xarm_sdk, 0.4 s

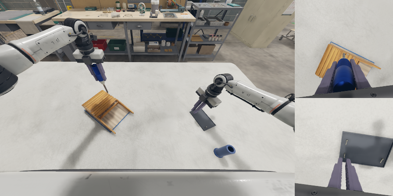R 486 -317 38, -7 18 -98, -93 -37 -1, 10. L 605 283 215, 0 0 -100, -1 -100 0, 37. Base. Head 0 52. Camera 146 0 610, 62 0 -79, 0 -100 0
right.set_servo_cartesian([486.1, -316.5, 37.7, -179.7, 10.8, -68.1])
right.set_gripper_position(66)
left.set_servo_cartesian([604.9, 282.9, 215.2, 179.9, 0.1, -0.5])
left.set_gripper_position(243)
base.move(0.0, 0.0, 0.0)
head.move(0.1, 52.0)

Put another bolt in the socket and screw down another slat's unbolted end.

right.set_servo_cartesian([485.8, -316.6, 37.9, -179.7, 10.8, -68.0])
left.set_servo_cartesian([606.1, 282.8, 209.3, 180.0, 0.0, -0.6])
left.set_gripper_position(0)
base.move(-0.1, 0.0, 0.0)
head.move(0.2, 52.1)
